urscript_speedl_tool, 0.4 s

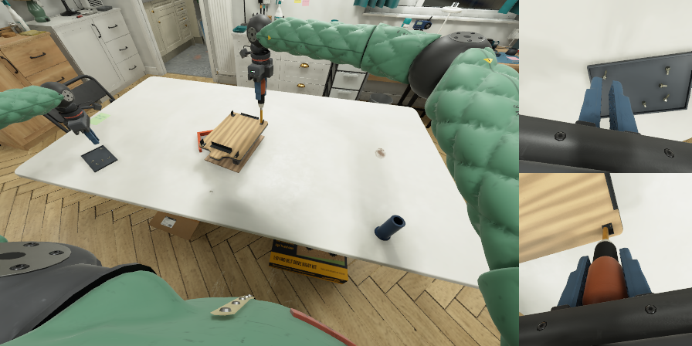R 8 375 736, 2 100 -1, 49 0 87, 34. L -729 546 651, 0 100 0, 49 0 -87, 11. Camera 601, 0 76 65, 100 0 0

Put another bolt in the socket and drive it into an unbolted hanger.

speedl(in_tool([-0.002, 0.000, 0.002, 0.00, 0.00, 0.00]), a=5) # right
rq_move(255) # right
speedl(in_tool([0.000, 0.000, 0.000, 0.00, 0.00, 0.00]), a=5) # left
rq_move(230) # left
